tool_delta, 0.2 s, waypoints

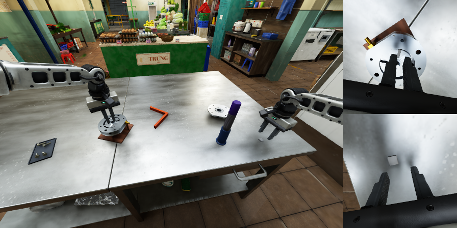R 456 454 394, -1 100 -1, -34 0 94, 39. L -275 378 413, -1 100 -2, -85 -2 -53, 13. Base. Head 0 40. Camera 487, 0 64 77, 100 0 0

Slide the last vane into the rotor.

R502499502500499500500 B500500500
